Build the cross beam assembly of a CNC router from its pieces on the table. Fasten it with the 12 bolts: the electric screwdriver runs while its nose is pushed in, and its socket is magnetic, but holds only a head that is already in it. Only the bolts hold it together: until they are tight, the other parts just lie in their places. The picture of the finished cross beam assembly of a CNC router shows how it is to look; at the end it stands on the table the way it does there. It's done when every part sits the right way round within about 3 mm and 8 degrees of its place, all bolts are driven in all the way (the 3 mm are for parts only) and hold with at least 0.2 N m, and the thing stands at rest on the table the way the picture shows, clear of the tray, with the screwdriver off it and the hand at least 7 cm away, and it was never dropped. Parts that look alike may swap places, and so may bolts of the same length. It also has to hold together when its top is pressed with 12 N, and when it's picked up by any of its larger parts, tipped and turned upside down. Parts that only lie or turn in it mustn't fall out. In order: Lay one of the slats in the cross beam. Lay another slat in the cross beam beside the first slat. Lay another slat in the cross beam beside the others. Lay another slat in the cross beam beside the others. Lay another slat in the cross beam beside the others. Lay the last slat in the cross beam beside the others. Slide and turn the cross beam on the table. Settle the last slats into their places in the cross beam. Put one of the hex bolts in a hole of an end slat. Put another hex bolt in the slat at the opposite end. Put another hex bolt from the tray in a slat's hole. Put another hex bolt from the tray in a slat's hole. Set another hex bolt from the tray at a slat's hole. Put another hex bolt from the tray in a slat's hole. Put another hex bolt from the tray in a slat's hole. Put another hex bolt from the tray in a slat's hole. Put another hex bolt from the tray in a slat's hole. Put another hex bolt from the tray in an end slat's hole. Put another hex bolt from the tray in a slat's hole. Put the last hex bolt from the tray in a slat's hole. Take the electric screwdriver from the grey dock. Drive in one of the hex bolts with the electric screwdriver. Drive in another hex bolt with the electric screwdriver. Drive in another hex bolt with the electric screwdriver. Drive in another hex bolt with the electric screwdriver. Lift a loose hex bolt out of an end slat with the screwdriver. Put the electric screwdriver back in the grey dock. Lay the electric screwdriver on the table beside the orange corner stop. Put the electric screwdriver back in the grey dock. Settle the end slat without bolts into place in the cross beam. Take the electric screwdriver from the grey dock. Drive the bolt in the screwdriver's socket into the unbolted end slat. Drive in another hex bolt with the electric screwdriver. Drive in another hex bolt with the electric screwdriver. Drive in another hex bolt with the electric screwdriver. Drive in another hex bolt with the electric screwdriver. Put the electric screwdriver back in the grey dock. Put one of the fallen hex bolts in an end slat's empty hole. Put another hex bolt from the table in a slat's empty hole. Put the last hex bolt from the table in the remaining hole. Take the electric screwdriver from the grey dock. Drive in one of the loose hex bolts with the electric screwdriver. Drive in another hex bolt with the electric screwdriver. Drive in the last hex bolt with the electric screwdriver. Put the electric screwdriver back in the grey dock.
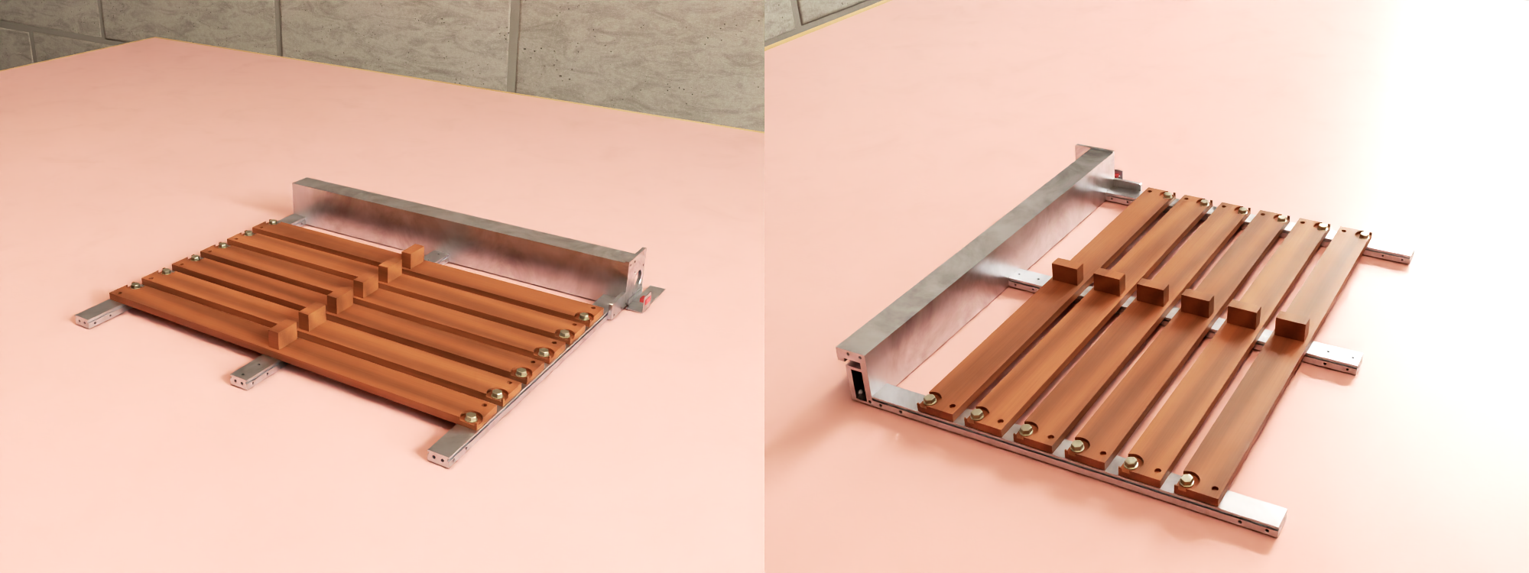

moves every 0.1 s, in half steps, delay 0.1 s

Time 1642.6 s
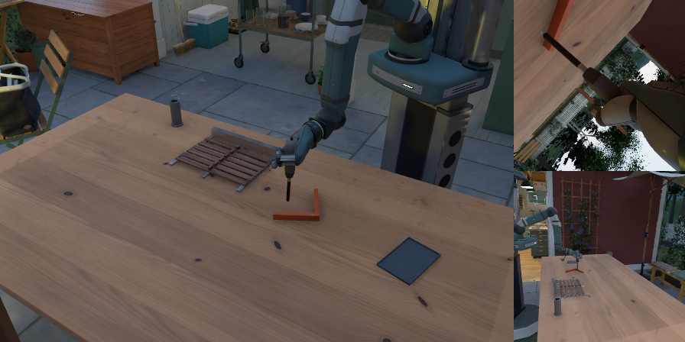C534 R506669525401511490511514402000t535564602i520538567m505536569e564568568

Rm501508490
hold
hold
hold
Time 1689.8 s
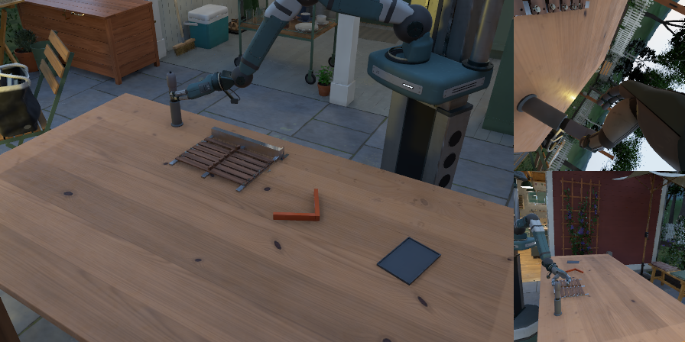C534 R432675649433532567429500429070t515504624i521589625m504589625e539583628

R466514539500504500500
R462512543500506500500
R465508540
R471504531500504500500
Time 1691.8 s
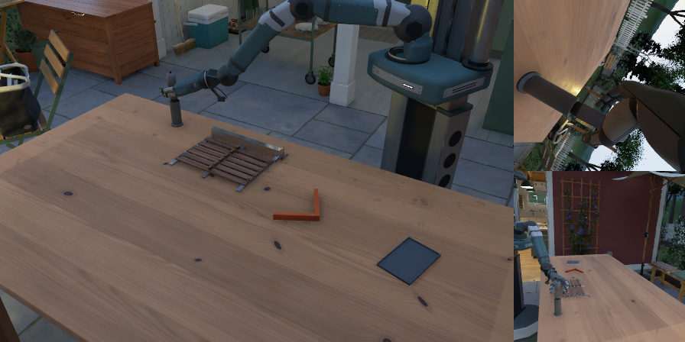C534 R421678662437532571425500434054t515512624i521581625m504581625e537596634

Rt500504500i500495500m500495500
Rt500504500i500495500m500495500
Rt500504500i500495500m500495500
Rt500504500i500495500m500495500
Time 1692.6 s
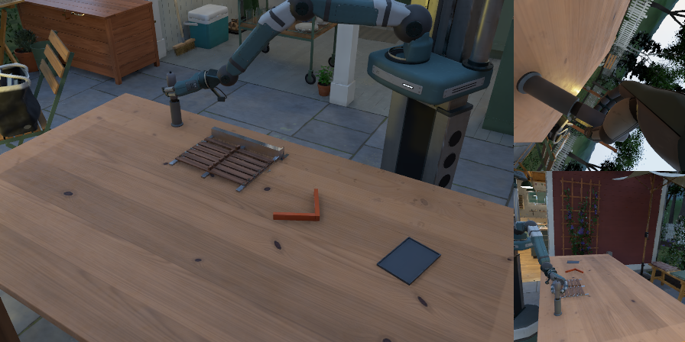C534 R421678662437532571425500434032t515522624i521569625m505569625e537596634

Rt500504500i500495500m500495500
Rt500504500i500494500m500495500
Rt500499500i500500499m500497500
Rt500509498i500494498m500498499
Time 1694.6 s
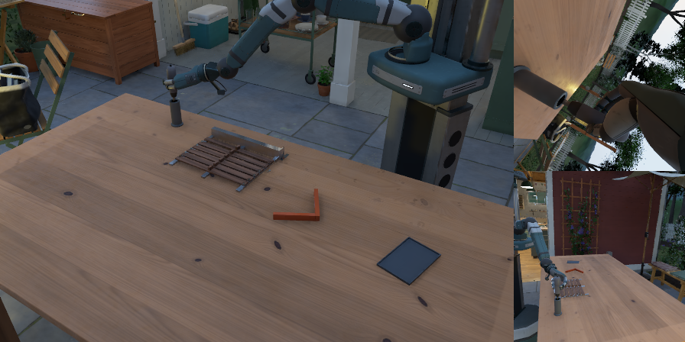C534 R421668662437532571425500434021t516527624i522563625m504562625e539586633

R500436500
R500436500
R498442501
R498448501
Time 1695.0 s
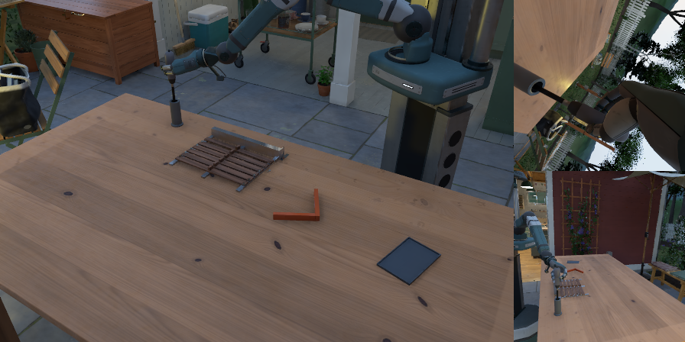C534 R421656662437532571425500434021t516527624i522563625m504562625e541578633

R498458501
R500470500
R500484500
hold
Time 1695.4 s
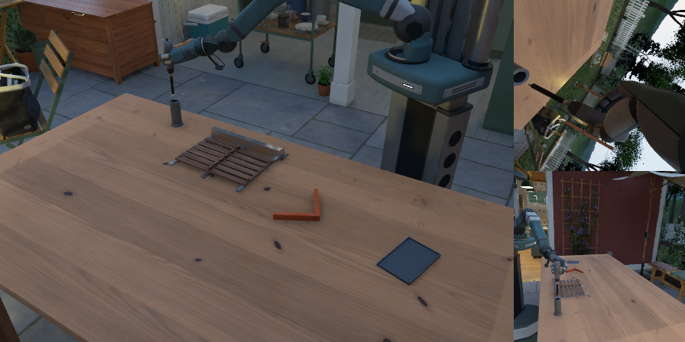C534 R421647662437532571425500434021t516527624i522563625m504562625e543573633

hold
hold
hold
hold
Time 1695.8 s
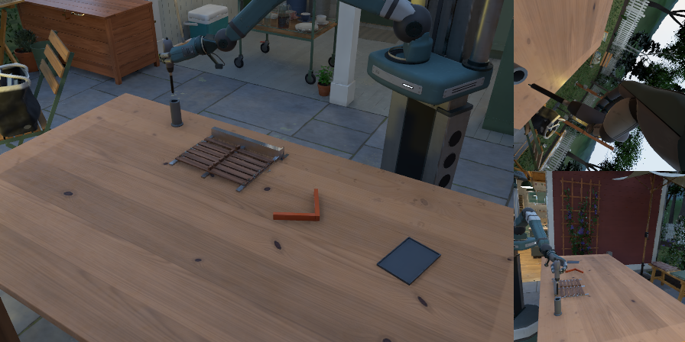C534 R421647662437532571425500434021t516527624i522563625m504562625e543572633

hold
hold
hold
hold
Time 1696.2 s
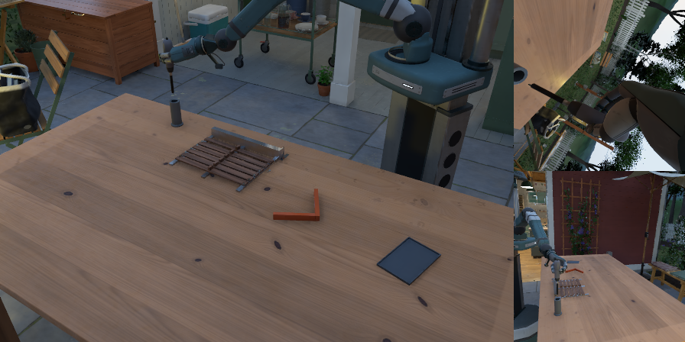C534 R421647662437532571425500434021t516527624i522563625m504562625e543572633

hold
hold
hold
hold
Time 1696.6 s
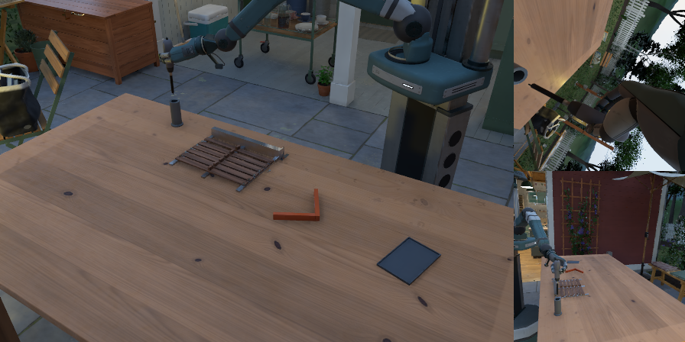C534 R421647662437532571425500434021t516527624i522563625m504562625e543572633

hold
hold
hold
hold
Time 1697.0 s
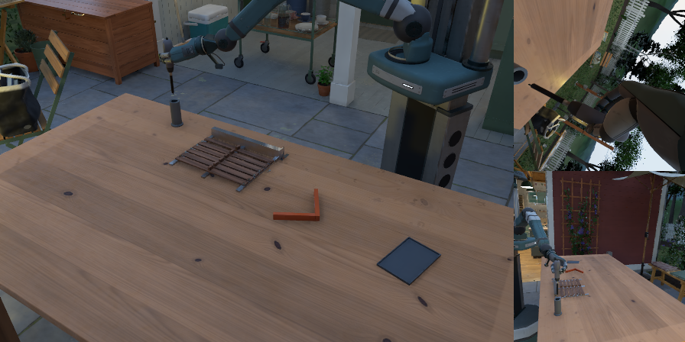C534 R421647662437532571425500434021t516527624i522563625m504562625e543572633

hold
hold
hold
hold
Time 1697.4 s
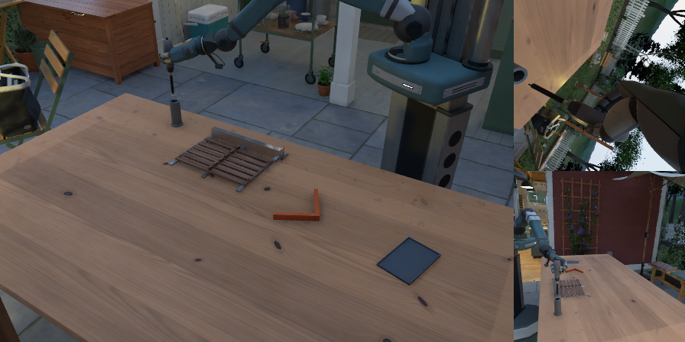C534 R421647662437532571425500434021t516527624i522563625m504562625e543572633

hold
hold
hold
hold
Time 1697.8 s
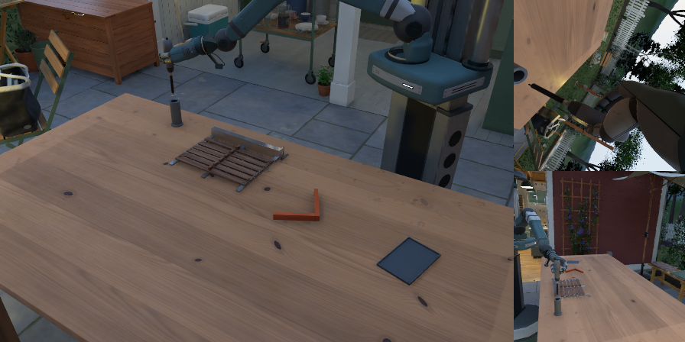C534 R421647662437532571425500434021t516527624i522563625m504562625e543572633

hold
hold
hold
hold
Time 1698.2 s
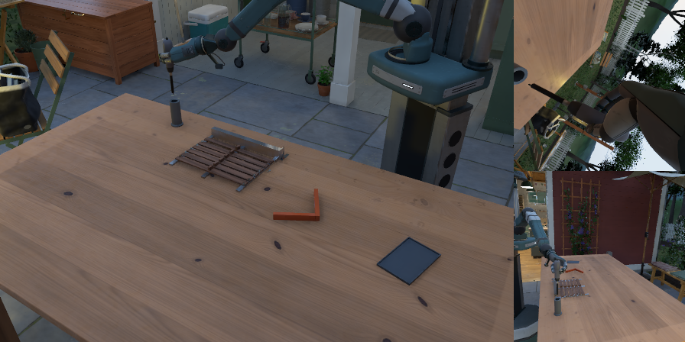C534 R421647662437532571425500434021t516527624i522563625m504562625e543572633

hold
hold
hold
hold
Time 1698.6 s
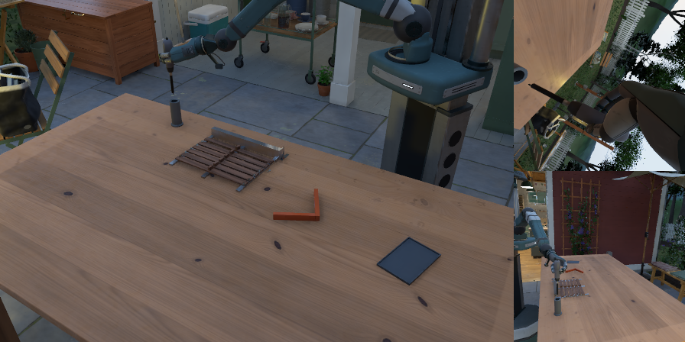C534 R421647662437532571425500434021t516527624i522563625m504562625e543572633

hold
hold
hold
hold
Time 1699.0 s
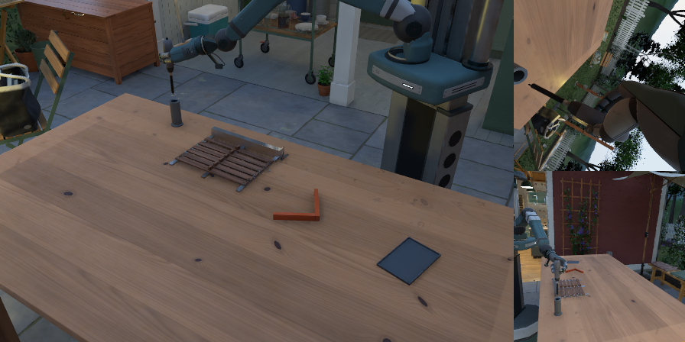C534 R421647662437532571425500434021t516527624i522563625m504562625e543572633

hold
hold
Rm501491496
R502498499i498480493
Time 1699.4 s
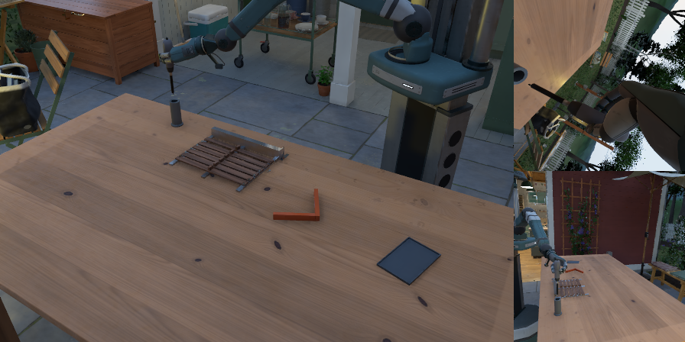C534 R421647662437532571425500434021t516527624i522563625m504562625e543572633

R509498486497500499500
R518500470493498499500m500492497
R532500453488498499500
R543500441483498498500i500480493
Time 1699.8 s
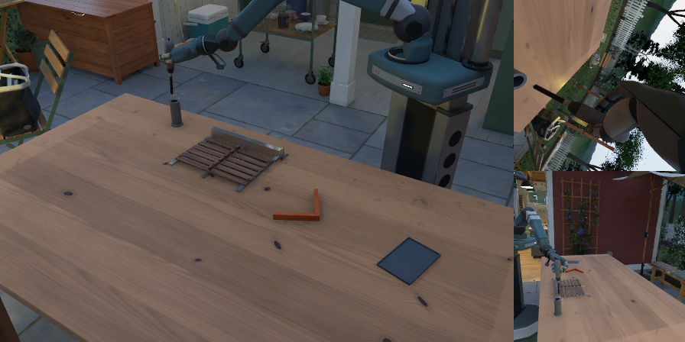C534 R423647657437535569426498433020t516527624i520564626m504562625e545568630

R549498435477498494500
R555496434472500495500
R556496436469502494500t501526491
R554496437468502492500i500480492
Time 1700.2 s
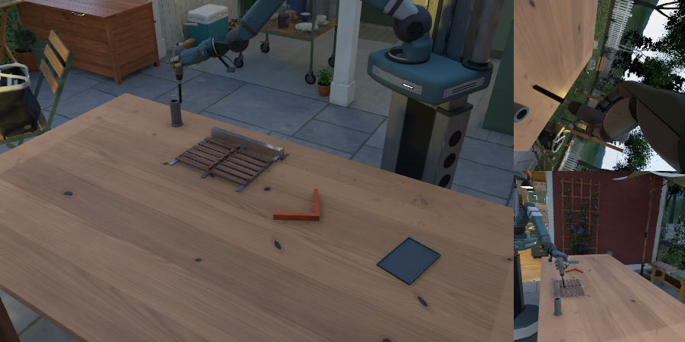C534 R433648645437546562426489433020t516527624i520564626m504562625e549561626

R554496439467504490500
R553496442466506491500
R554496444465508489500
R553498446467508488500
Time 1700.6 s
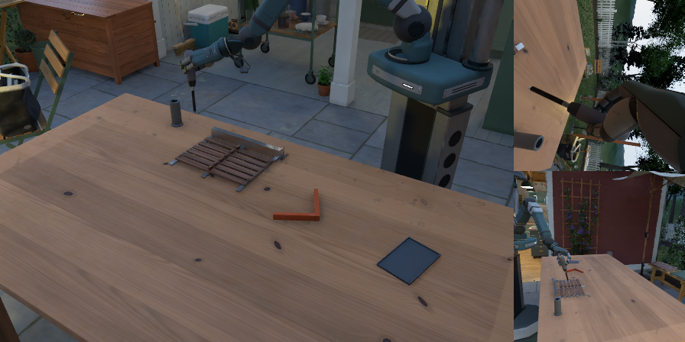C534 R445648631442564551423478439020t515527624i521563625m504562625e555552622

R552500449467508488500
R551500447466510487500t503527491
R550500450466510487500
R550502453468512488500
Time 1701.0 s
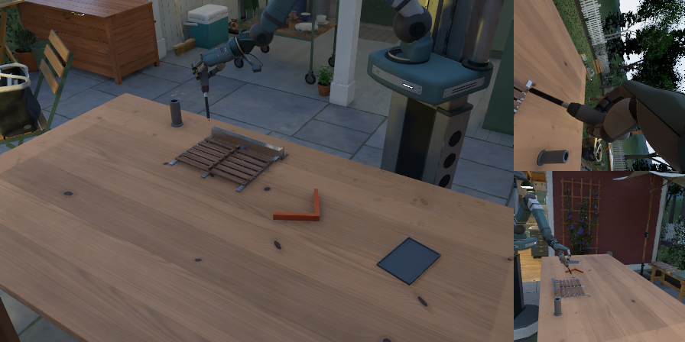C534 R457648619451579536418471451020t514527624i521563625m504562625e562545618

R548506454468512488500i499481493
R545508453467512486500
R543510449469512485500
R542510448469512485500
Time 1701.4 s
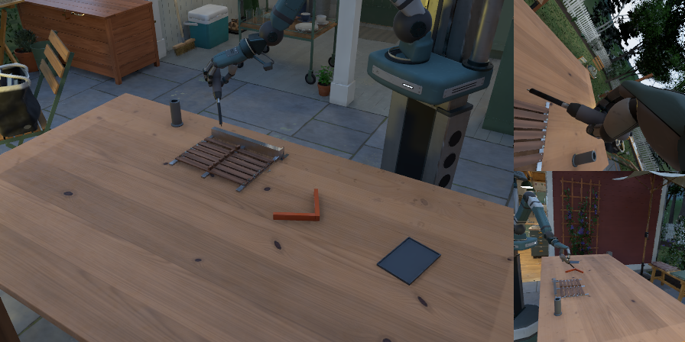C534 R467650609461590519411469466020t514527624i521563625m504561625e566541616

R542512448469514485500
R543516449470514482500
R542516448471514484500t504527491
R543518445471514484500
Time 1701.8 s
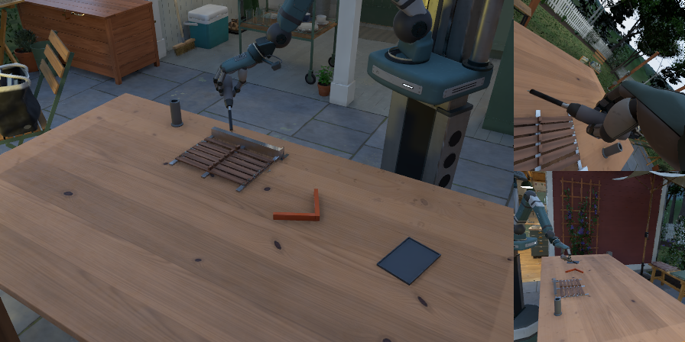C534 R477654597473596500405474482020t514527624i521563625m504561625e569539612

R544524442472514481500
R546530439473514480500
R550532437474514482500
R552530440477512483500
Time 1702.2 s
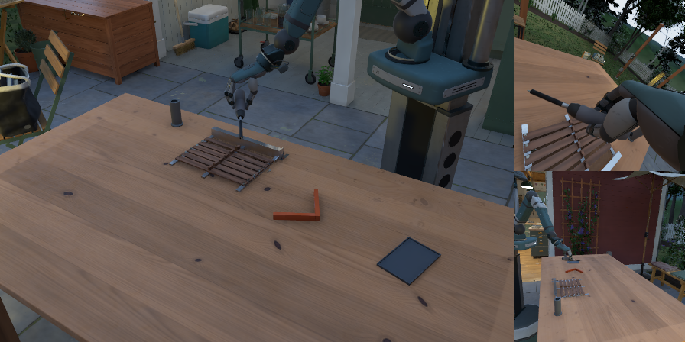C534 R487659584485597482401485498020t514527624i521563625m504561625e570539608

R555528441480510484500
R559530441483506484500
R562530442490500490500
R561528444494492494500
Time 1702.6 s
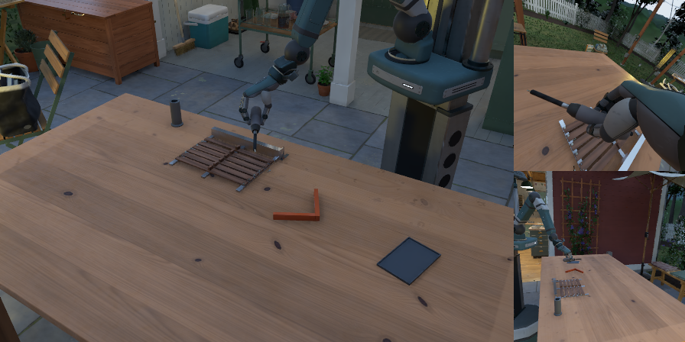C534 R499666571495595468400497507020t514527624i521563625m504561625e570540602

R561530449496488497500t505527491
R560538452500484500500
R557548458500484500500
R550556466500488500500t504527490
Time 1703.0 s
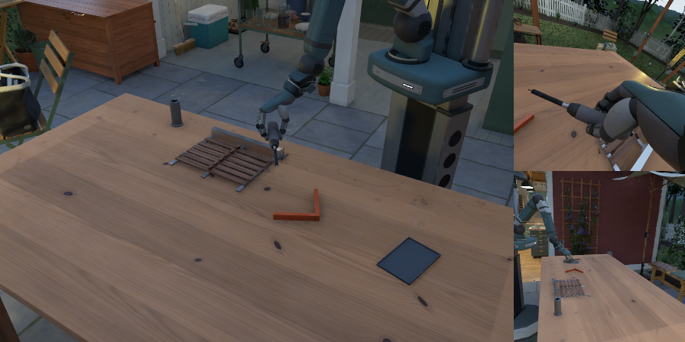C534 R513674560500594466400500498020t515527624i521563625m504561625e569543595

R540564476500492500500
R530572484500494500500
R518570491500496500500
R508564493
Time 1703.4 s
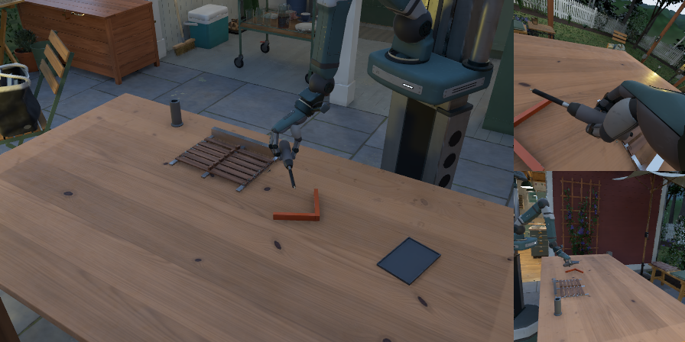C534 R521688555503594466400500491020t516527624i521563626m504561625e562553587

R503552496
R501540497
R501522497i499480492
hold
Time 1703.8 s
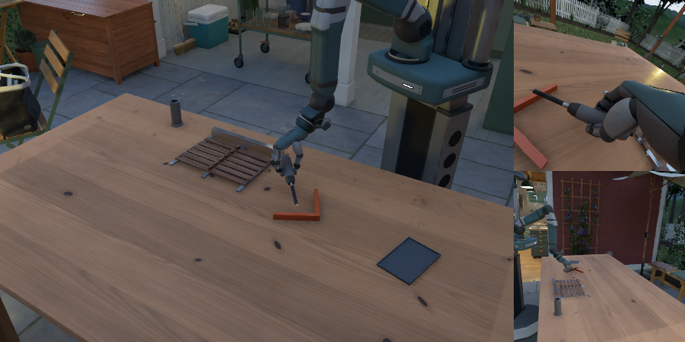C534 R522700554503594466401500490020t516527624i521563626m504561625e556564582

R500498500
Rt503526491
hold
hold
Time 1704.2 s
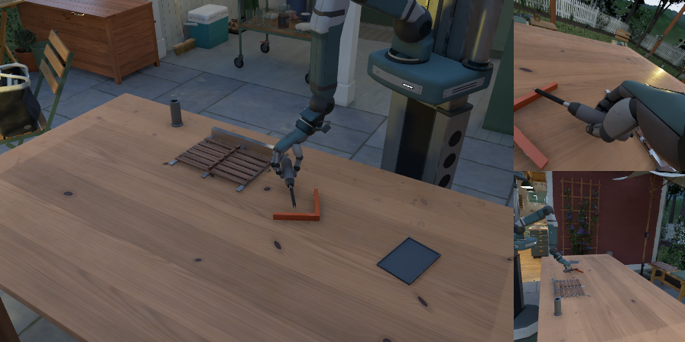C534 R522701554503594466401500490020t516527624i519563626m504561625e556565582

Rt502527491
hold
hold
Rm501494498
